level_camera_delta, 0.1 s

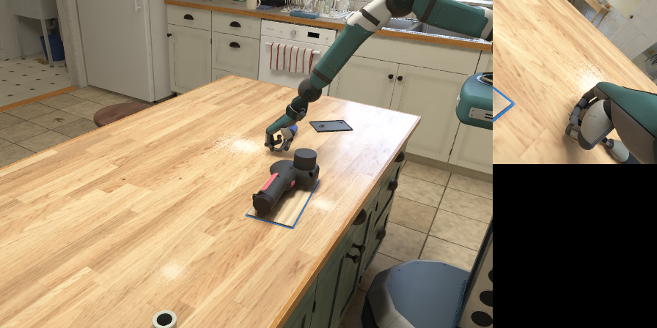R 138 642 1283, 14 98 -16, -91 19 37, 0, tips 18 39 106, 20 51 107, 7 45 63. Base. Camera 653, 2 47 88, 100 -4 0

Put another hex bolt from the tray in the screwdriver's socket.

R501500500497501489500t500504498i500496498m500500501 B500500500
